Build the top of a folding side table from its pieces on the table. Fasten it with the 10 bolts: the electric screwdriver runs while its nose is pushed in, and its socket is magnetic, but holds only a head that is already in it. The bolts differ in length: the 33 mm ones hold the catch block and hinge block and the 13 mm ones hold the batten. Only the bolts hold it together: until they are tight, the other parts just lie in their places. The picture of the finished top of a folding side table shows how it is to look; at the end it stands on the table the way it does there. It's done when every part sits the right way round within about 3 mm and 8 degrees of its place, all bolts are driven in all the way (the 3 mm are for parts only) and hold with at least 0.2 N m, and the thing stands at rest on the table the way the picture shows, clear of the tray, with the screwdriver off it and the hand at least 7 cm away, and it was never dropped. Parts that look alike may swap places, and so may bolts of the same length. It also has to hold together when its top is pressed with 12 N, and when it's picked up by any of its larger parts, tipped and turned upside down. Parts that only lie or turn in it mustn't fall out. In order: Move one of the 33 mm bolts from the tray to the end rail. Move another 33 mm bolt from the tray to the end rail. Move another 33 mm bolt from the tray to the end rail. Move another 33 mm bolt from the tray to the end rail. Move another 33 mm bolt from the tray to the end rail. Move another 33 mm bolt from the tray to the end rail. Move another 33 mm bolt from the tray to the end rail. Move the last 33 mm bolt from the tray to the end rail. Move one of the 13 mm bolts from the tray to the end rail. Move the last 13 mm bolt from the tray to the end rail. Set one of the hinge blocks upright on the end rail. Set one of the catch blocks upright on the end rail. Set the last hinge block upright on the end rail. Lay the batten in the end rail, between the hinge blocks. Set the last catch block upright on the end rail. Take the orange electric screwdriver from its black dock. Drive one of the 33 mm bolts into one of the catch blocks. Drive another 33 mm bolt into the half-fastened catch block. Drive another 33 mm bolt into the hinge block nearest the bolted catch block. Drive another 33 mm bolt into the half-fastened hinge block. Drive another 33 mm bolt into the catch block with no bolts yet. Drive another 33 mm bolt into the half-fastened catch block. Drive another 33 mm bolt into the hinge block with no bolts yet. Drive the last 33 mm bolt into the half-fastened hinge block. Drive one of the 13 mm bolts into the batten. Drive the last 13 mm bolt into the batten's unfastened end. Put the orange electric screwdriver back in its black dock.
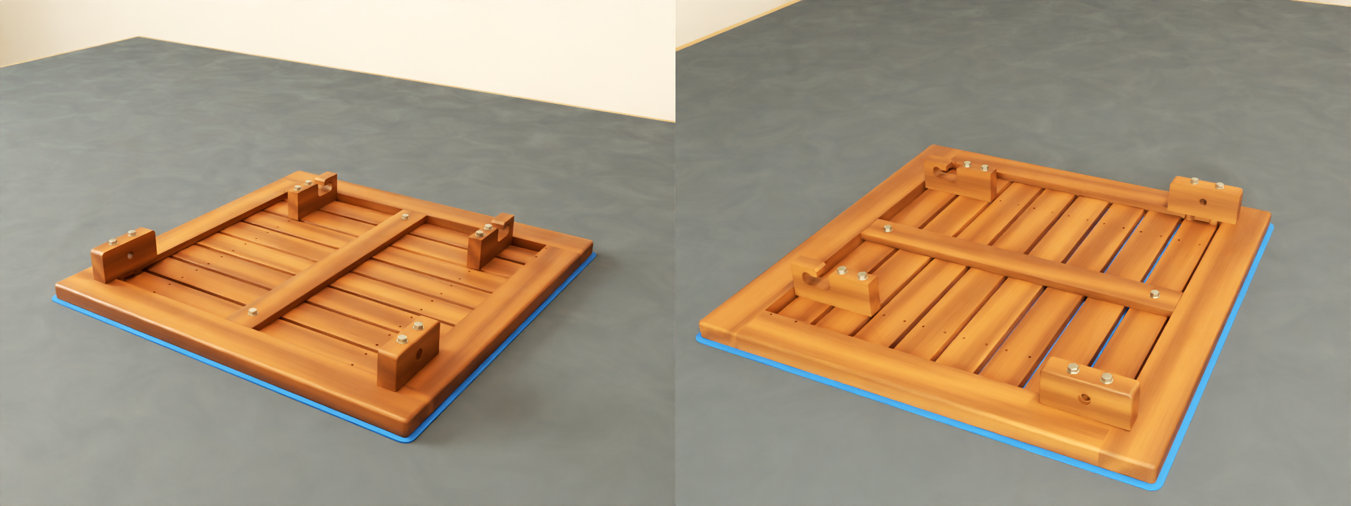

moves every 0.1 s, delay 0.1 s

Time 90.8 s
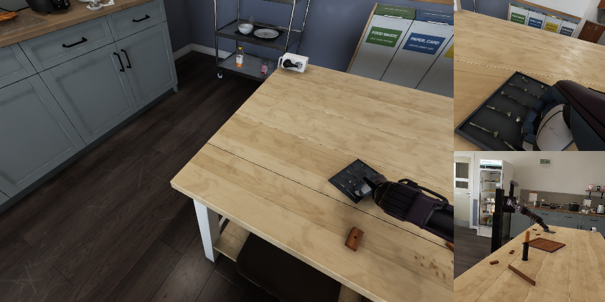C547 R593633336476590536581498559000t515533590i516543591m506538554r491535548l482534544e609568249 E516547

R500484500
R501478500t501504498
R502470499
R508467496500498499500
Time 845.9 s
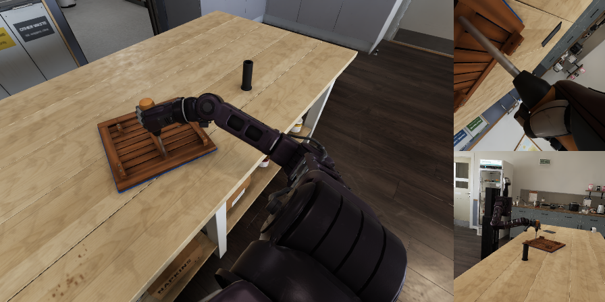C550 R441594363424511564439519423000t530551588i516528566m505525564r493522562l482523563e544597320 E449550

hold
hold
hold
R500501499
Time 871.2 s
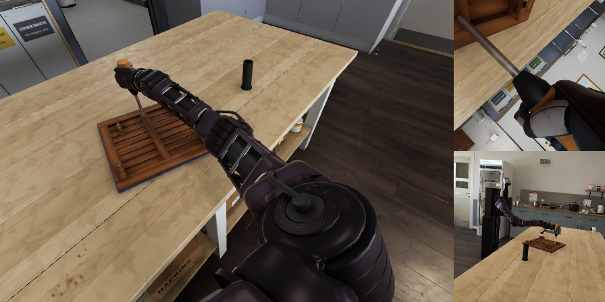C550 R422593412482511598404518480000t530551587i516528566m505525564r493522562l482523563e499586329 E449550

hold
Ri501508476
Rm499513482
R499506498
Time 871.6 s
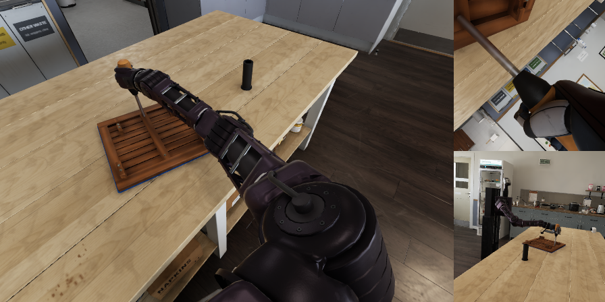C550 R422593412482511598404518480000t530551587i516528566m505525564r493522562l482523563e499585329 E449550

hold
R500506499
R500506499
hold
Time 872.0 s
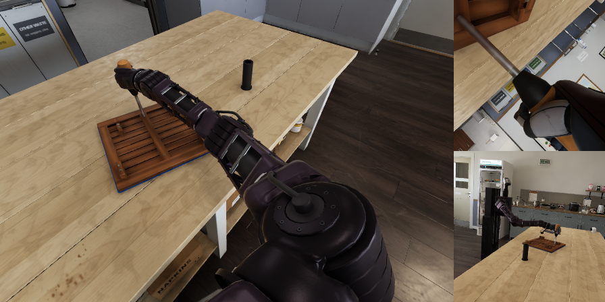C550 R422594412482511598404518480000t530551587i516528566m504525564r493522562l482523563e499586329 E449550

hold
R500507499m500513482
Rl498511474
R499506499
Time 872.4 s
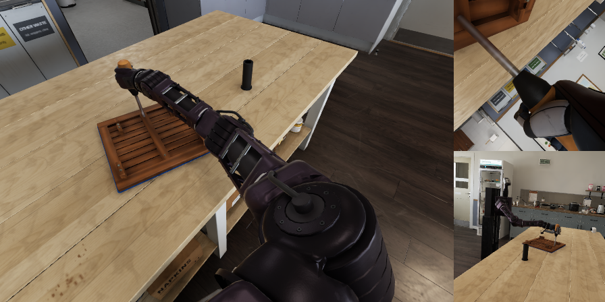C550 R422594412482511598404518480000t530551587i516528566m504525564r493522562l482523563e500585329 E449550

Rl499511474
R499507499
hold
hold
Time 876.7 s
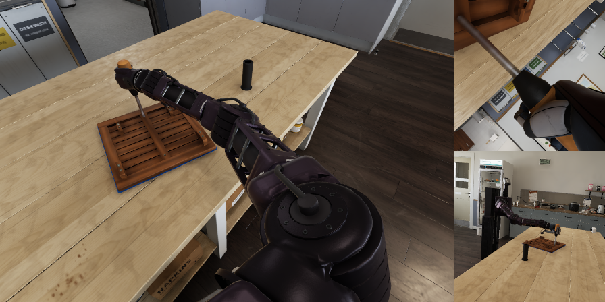C550 R422594413482511598404518480000t530551588i516528566m505525564r493522562l482523563e503580333 E449550

hold
hold
Rl500510474
hold
hold
hold
Rm500513482
hold
hold
hold
hold
Rl499510474
Rm501513482
hold
hold
hold
hold
hold
hold
Rm500513483l500510474
hold
Ri501508476r499513480
Rm499513482
hold
hold
hold
hold
hold
Rr499513481
hold
hold
Rm500513483
hold
hold
hold
hold
Ri500508476
Rr498513481
hold
Rm501513482
hold
hold
hold
hold
hold
Rm500513483
hold
hold
Rr499513481
hold
Rm499513482
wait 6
R499505499
R499501499
R499496499m500513483
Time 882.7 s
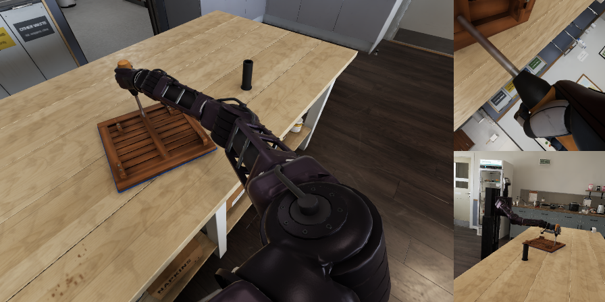C550 R422594413482511598404518480000t530551588i516528566m504525564r493521562l482523563e503580333 E449550

R500492499
R500488498
R500479498
R501472497
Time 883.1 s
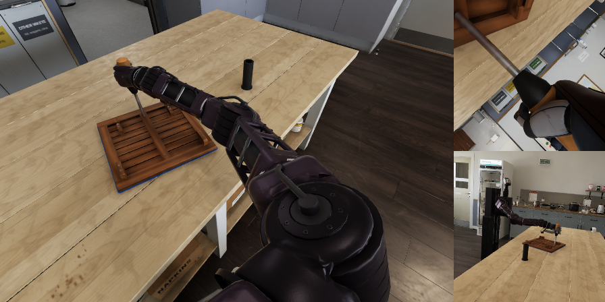C551 R422591412482511598404519480000t530551587i516528566m505525564r493521562l482523563e504579332 E449550

R501469498
R501464499
R501459498
R501459498
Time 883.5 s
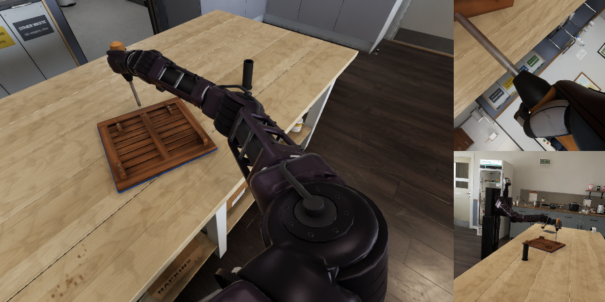C550 R422579412482511598404518480000t530551587i516528566m505525564r493521562l482523563e505573335 E449550

R501462498
R501468498
R501475498
R500482498m500513482
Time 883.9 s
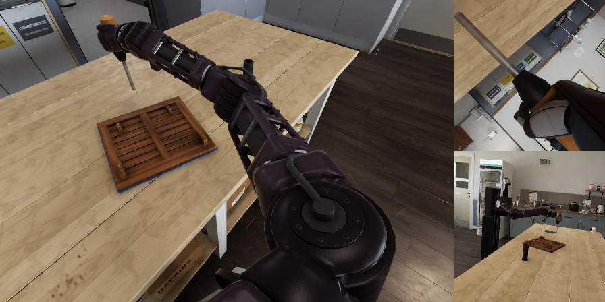C550 R422562412482511598404518481000t530551587i516528566m505525564r493521562l482523563e505564337 E449550

hold
R500496498
hold
hold
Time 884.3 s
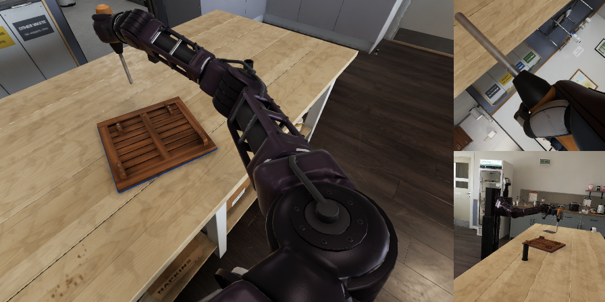C550 R422559412482511598404518481000t530551587i516528566m505525564r493521562l482523563e505563337 E449550

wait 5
B500497497
Rr498513482 B501488490
B503475480
B504464470
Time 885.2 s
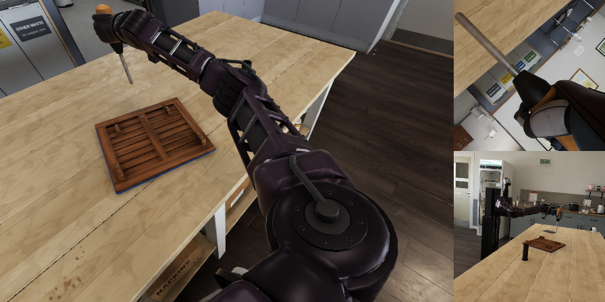C550 R422559412482510598404519481000t530551587i516528566m505525564r493522562l482523563e506563339 E449550

B505454461
B505448456
B505446455
B505448456
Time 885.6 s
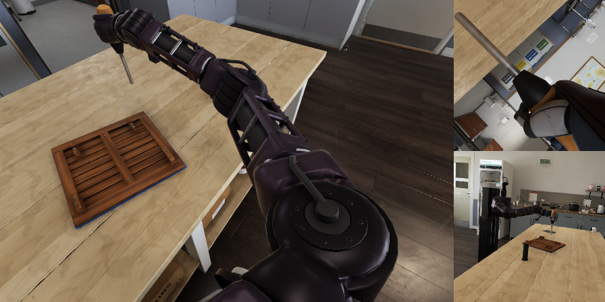C550 R422559412482511598404518481000t530551587i516528566m505525564r493522562l482523563e506563338 E449550

R499497496 B504454461
B504461467
B503472476
B502485487
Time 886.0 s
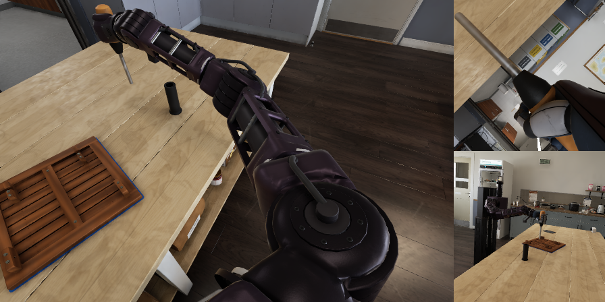C551 R422559412482511598404518480000t530551587i516528566m505525564r493522562l482523563e504563337 E449550

hold
hold
Rl499510474
hold
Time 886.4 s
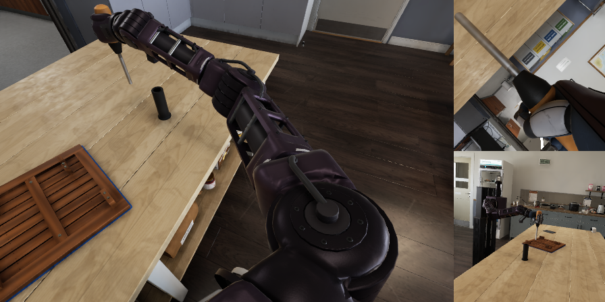C550 R422559412482510598404519480000t530551587i516528566m505525564r493522562l482523563e505563338 E449550

hold
hold
Rr499513481
hold
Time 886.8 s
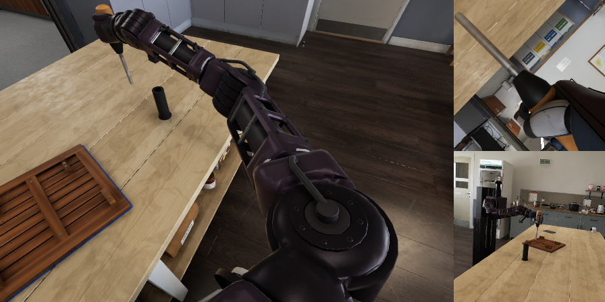C550 R422559412482511598404518481000t530551587i516528566m505525564r493522562l482523563e505563337 E449550

hold
hold
R501498498l500510474
R507498499500503500500
R516497500500507500500
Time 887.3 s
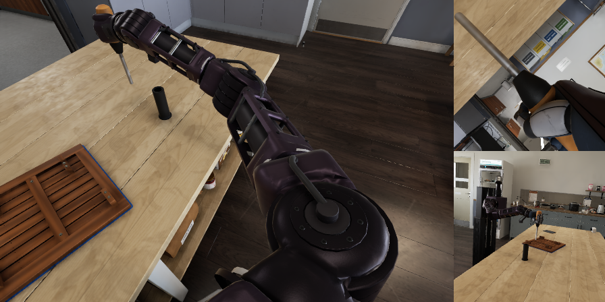C550 R422559412483510598404518481000t530551587i516528566m505525564r493522562l482523563e505563337 E449550

R527497502500510500500
R536497504500512500500
R537502505500512500500
R533507504500511501500
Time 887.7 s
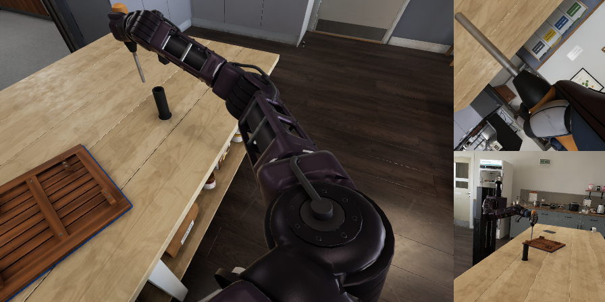C550 R435559414497510599402518496000t530551587i516528566m505525564r493522562l482523563e511566338 E449550

R522512503500509500500
R511514501500505500500
R503510499
R501503498499501500500
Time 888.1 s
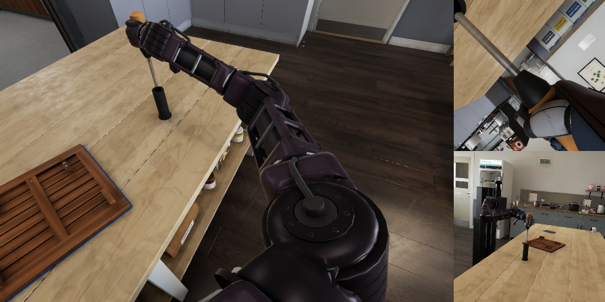C550 R443564416507509599402518506000t530551587i516528566m505525564r493522562l482523563e517570338 E449550

hold
hold
Rr498513481
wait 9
R500499498
R500504499500500501500
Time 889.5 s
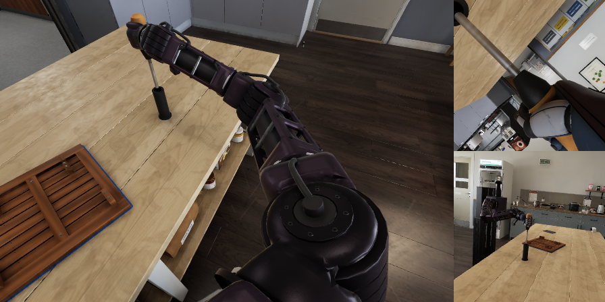C550 R443565416508510599402518506000t530551587i516528566m505525564r493522562l482523563e517570337 E449550

R501509499501500501500
R501513499
R500515498
R500520498l499510474
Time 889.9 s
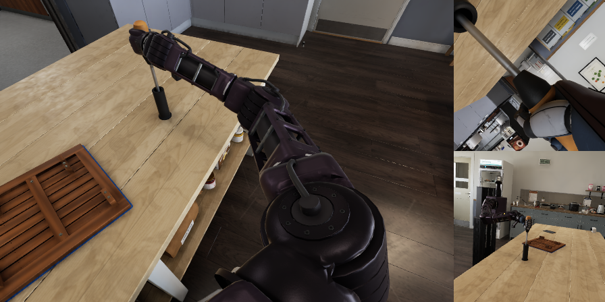C550 R443570416508509599402517506000t530551587i516528566m505525564r493522562l482523563e517573337 E449550

R500525498
R500529498
R499530498m500514483
R500525498
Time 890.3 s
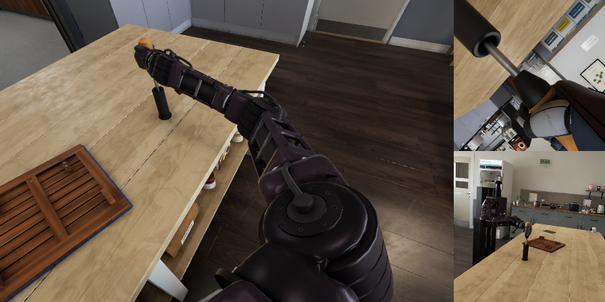C550 R443582416508509599402517506000t530551587i516528566m505525564r493522562l482523563e517578335 E449550

R500519498
R500510498
Rr499513481
hold
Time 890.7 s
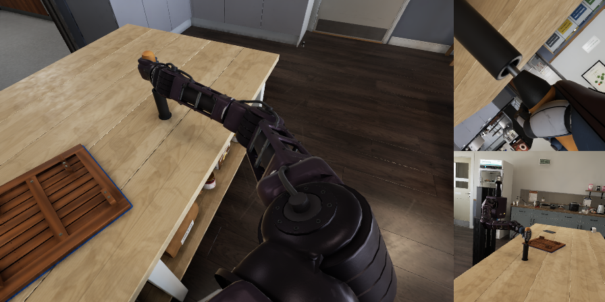C550 R443589416508509599402517506000t530551587i516528566m504525564r493522562l482523563e517582333 E449550

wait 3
Rl500510473
Rm499513482
hold
hold
R500500499
R500503499
R500506499r498513481
R500506499
R500505499
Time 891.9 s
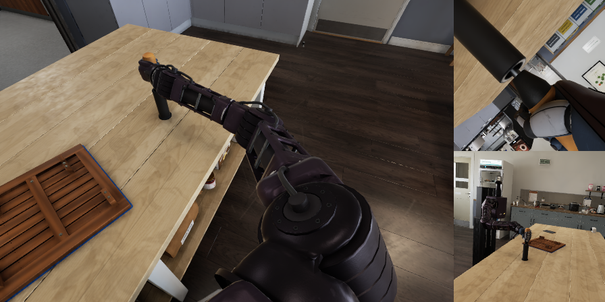C550 R443591416508509599402517506000t530551587i516528566m504525564r493522562l482523563e516584333 E449550

R500504499
R500503498
R500502498
R500502499
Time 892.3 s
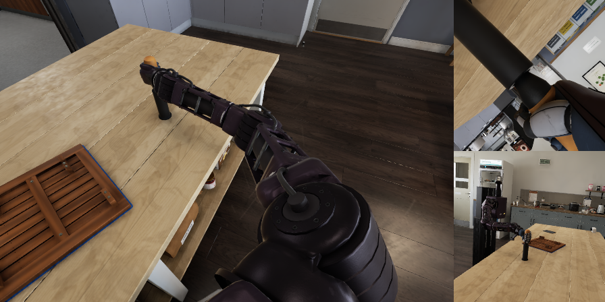C550 R443593416508509599402517506000t530551587i516528566m504525564r493522562l482523563e516584332 E449550

R500502499m500513483
R500502499
hold
hold
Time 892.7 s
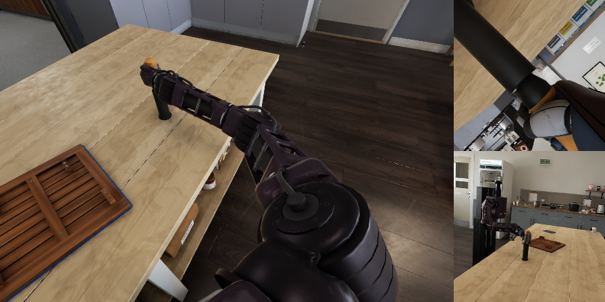C550 R443594416508509599402517506000t530551587i516528566m504525564r493522562l482523563e515585332 E449550

hold
Ri501508477
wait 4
Rr499513481
R500500500t499501500i500503493m500508490r499508489l499507484
Rt499491509i500501510m500507500r499505495l499506485
Rt494473517i501519533m500517523r498509513l500502495
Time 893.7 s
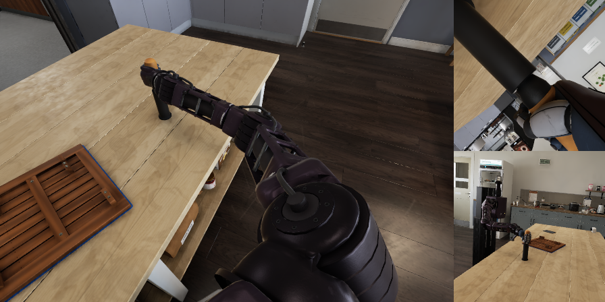C550 R443595416507509599402517506000t530547591i517529569m504527567r493523564l481525565e515585332 E449550

Rt491458515i503548538m499541537r497526533l498513518
Rt489457507i503556523m499556533r497553538l496542526
Rt490470501i500538504m499540516r498557523l494555518
Rt490478496i498516497m499519502l497544503
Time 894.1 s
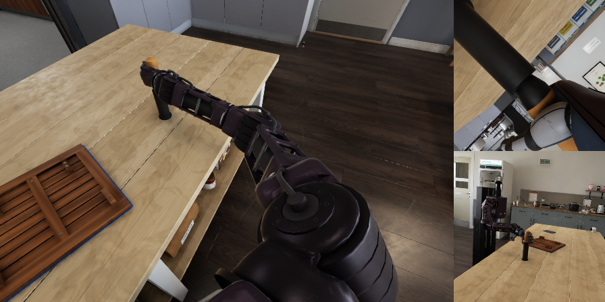C550 R443595416508510599402517506061t521503606i519580607m504574605r489562603l476552591e515585332 E449550

Rt493485495m500511499l500523494
Rt495492497r500506499l502509496
R501500497t499500500m500505500
R500500491l501502499
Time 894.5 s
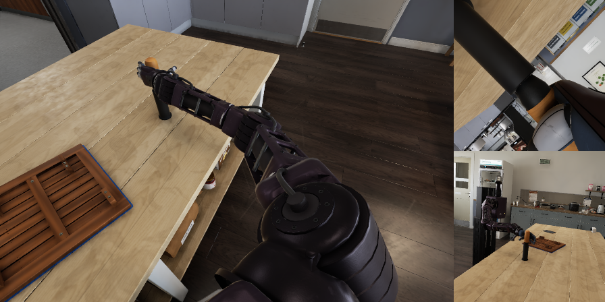C550 R443594416508509599402517506081t512486602i517588604m503589605r489589602l476587587e515585332 E449550

R499500486
R498498483
R499497482
R499497482
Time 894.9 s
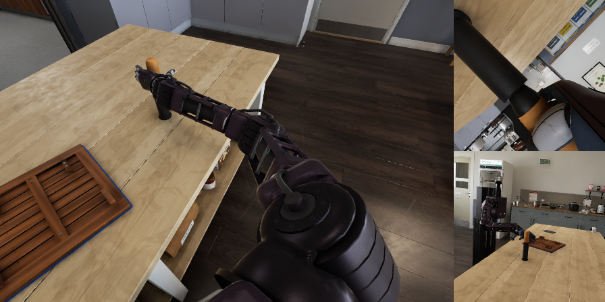C550 R443594411508509599402517506081t513489603i517588604m503590605r489590602l476588586e518587331 E449550

R499496480
R499493476
R499491471
R498489467
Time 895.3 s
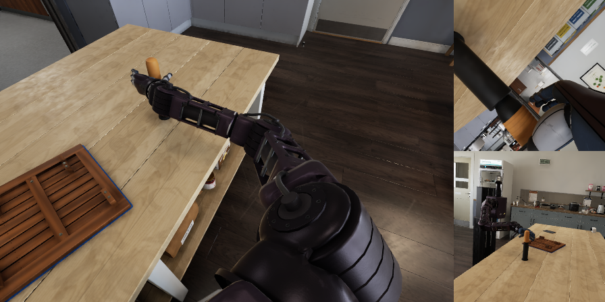C550 R442592401508509599402517506081t513489603i517588604m503590605r489590602l476588586e521589330 E449550

R497490469
R497492475
R498495483
R499497492
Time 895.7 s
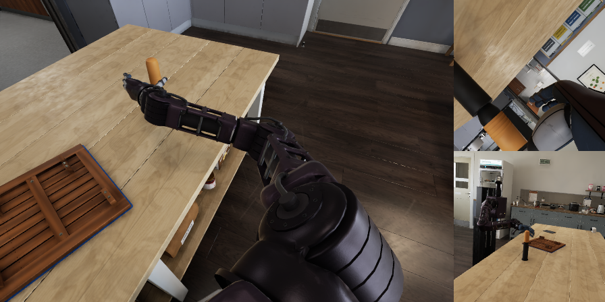C550 R441589390508509599402517506081t513489603i517588604m503590605r489590602l476588586e523590329 E449550

hold
hold
hold
hold
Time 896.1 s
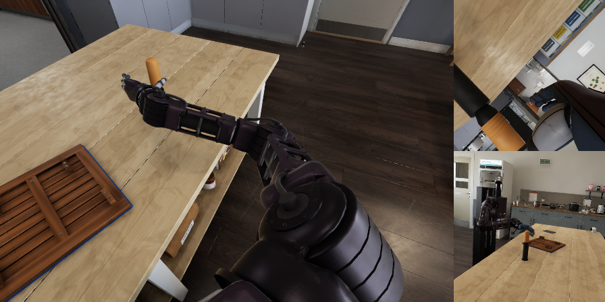C550 R441589389508509599402517506081t513489603i517588604m503590605r489590602l476588586e523590329 E449550

hold
hold
hold
hold
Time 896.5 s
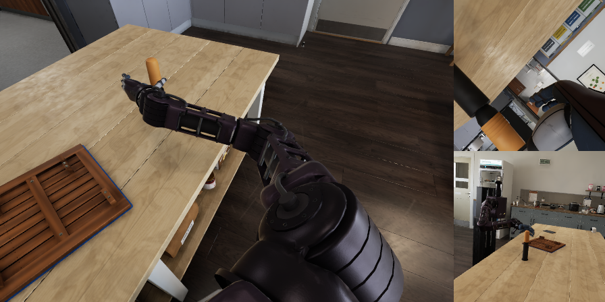C550 R441589389508509599402517506081t513489603i517588604m503590605r489590602l476588586e523590329 E449550

done
